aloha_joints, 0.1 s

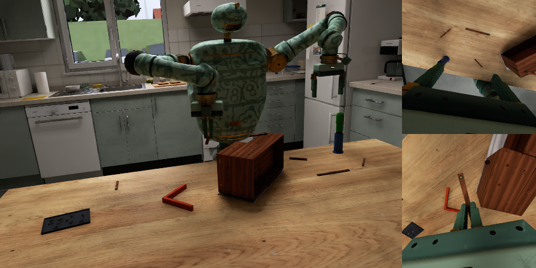R joints 110 42 -109 104 -111 94 -131, 481 -207 224, -1 -1 -100, 31 95 -1, 8. L joints -17 124 25 122 139 -85 67, 390 328 313, 0 0 -100, 0 -100 0, 110. Torso joints 326. Base. Camera 1523 -427 538, -94 17 -28, 20 98 -7
[-0.299, 2.160, 0.435, 2.129, 2.431, -1.482, 1.170, 1.00, 1.921, 0.741, -1.901, 1.812, -1.943, 1.633, -2.281, 0.08, 0.326, 0.000, 0.000, 0.000]

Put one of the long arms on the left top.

[-0.300, 2.159, 0.435, 2.128, 2.431, -1.482, 1.169, 1.00, 1.915, 0.583, -1.871, 1.691, -1.901, 1.639, -2.372, 0.00, 0.326, 0.000, 0.000, 0.000]
